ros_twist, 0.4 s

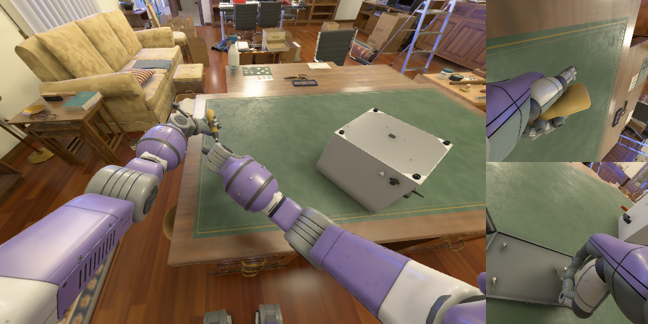R 530 -44 15, 0 1 -100, 59 -81 -1, 0, tips 18 39 106, 19 52 108, 7 45 63, -10 43 56. L 762 26 136, 51 -85 10, -37 -11 92, 0, tips 65 -96 79, 21 -32 81, 5 -27 64, -12 -28 57. Base. Head -5 50. Camera 162 -7 550, 63 -6 -77, -9 -100 0

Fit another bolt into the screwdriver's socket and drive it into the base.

right_twist: {linear: {x: -0.034, y: 0.002, z: -0.016}, angular: {x: 0.01, y: -0.01, z: -0.87}}
right_gripper: {position: 0.000}
right_thumb: {thumb_x: 0.000, thumb_y: 0.000, thumb_z: 0.000}
right_index: {index_x: 0.000, index_y: 0.000, index_z: 0.000}
right_middle: {middle_x: 0.000, middle_y: 0.000, middle_z: 0.000}
right_ring: {ring_x: 0.000, ring_y: 0.000, ring_z: 0.000}
left_twist: {linear: {x: 0.000, y: 0.000, z: 0.000}, angular: {x: 0.00, y: 0.00, z: 0.00}}
left_gripper: {position: 0.000}
left_thumb: {thumb_x: 0.000, thumb_y: 0.000, thumb_z: 0.000}
left_index: {index_x: 0.000, index_y: 0.000, index_z: 0.000}
left_middle: {middle_x: 0.000, middle_y: 0.000, middle_z: 0.000}
left_ring: {ring_x: 0.000, ring_y: 0.000, ring_z: 0.000}
cmd_vel: {linear: {x: 0.000, y: 0.000}, angular: {z: 0.000}}
head: {pan: 0.00, tilt: 0.00}
